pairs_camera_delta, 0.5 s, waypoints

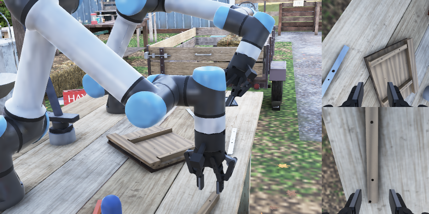R 126 194 914, 5 95 30, -88 -11 47, 42. L 217 -35 1202, -44 89 10, -85 -38 -37, 36. Camera 524, -5 -95 -30

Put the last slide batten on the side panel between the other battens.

R: position x=+2 y=+7 z=-3 rotation rx=-0.4 ry=-0.6 rz=-0.2 | L: position x=+0 y=+0 z=+0 rotation rx=+0.1 ry=+0.0 rz=+0.1
